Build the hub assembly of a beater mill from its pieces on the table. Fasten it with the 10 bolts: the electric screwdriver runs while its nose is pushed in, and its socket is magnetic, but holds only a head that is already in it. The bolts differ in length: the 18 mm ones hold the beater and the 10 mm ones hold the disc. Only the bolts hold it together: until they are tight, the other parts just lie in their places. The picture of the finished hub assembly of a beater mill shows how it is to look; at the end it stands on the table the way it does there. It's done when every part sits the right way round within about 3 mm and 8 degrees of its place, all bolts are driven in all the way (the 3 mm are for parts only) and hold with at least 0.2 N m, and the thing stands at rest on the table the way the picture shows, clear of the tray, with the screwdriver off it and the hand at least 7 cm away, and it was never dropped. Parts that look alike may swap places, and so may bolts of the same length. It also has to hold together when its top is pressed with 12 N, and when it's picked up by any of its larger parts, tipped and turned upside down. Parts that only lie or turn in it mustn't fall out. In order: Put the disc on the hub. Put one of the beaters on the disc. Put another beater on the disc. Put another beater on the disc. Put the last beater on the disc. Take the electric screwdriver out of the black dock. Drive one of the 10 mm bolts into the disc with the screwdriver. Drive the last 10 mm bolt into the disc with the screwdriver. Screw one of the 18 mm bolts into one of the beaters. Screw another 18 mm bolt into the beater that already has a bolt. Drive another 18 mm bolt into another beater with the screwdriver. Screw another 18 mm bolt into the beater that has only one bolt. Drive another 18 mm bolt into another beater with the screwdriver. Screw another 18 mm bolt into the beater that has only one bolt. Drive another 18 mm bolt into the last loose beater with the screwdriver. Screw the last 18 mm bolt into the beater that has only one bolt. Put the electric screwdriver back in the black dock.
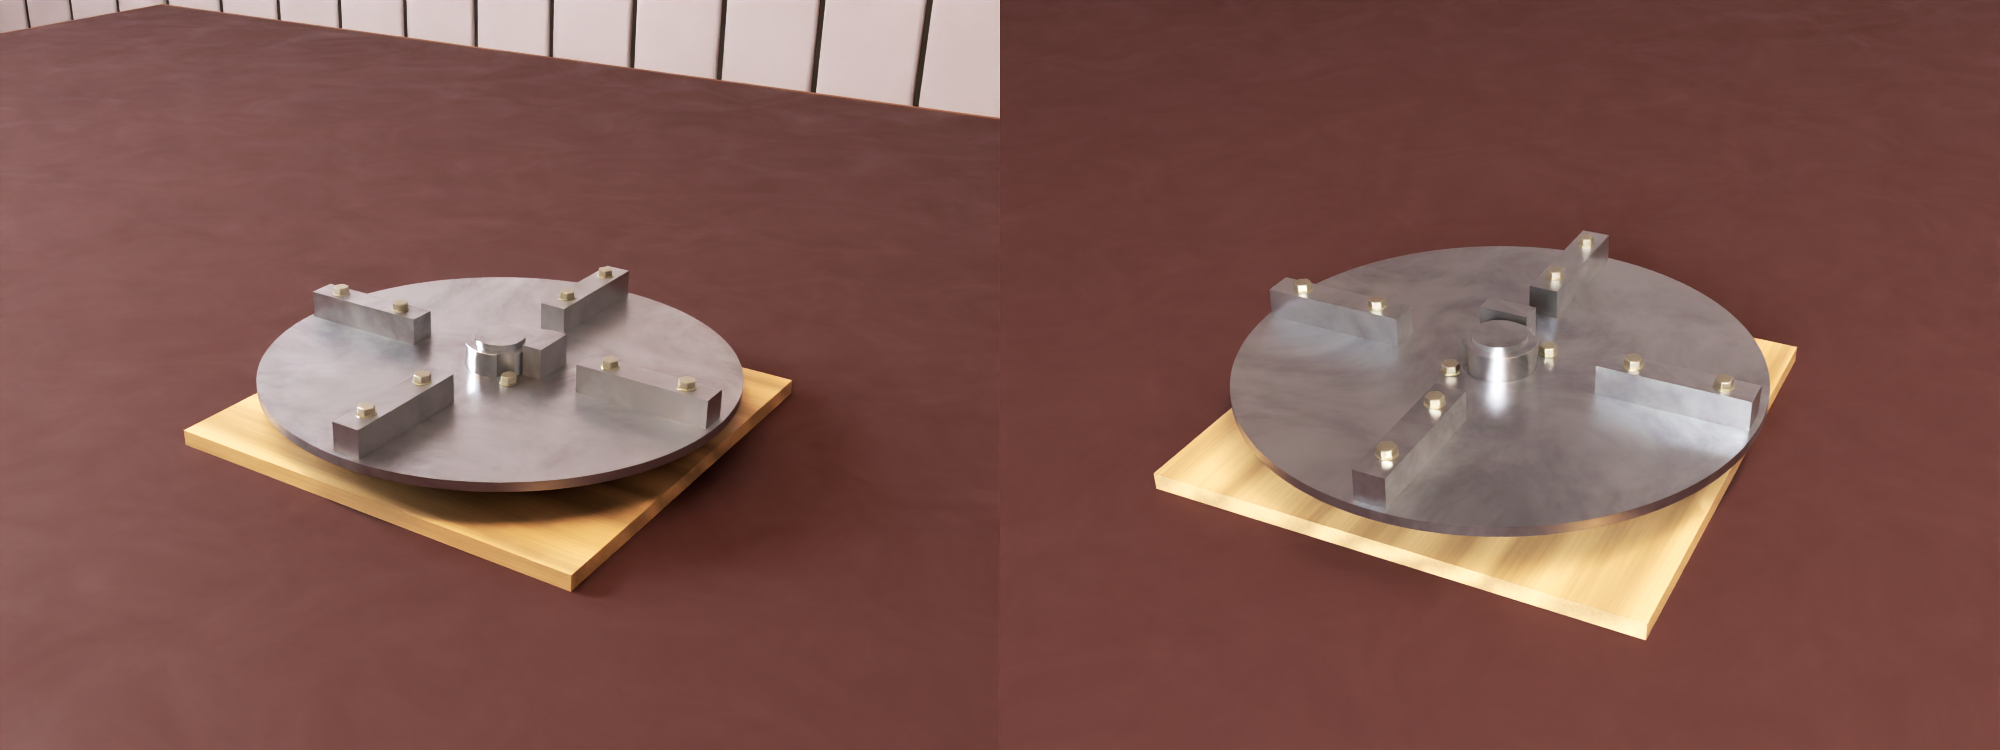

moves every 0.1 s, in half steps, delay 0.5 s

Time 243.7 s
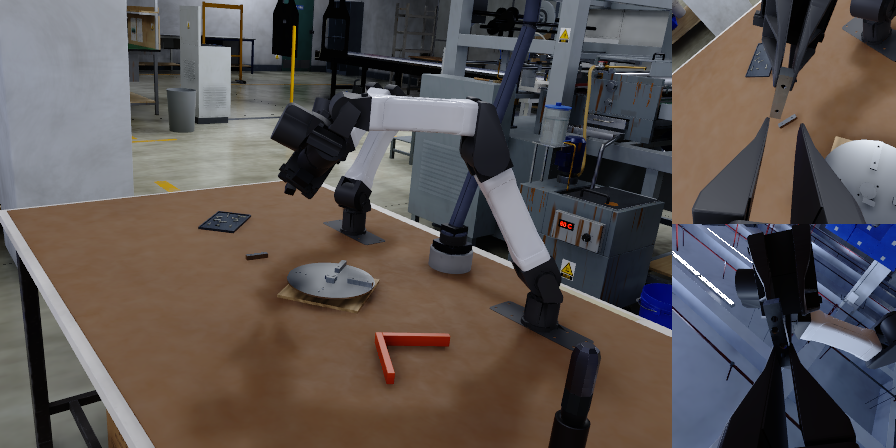C519 R491567560511476404582558495010 L492567555469546583579561496027

L493524510
hold
L495522504
hold
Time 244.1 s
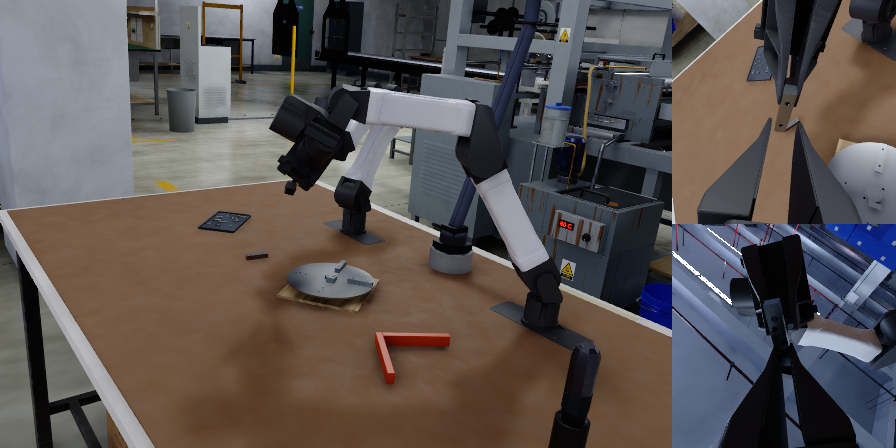C519 R491567560511476404582558495010 L491566559470548582577563492021

hold
hold
hold
hold
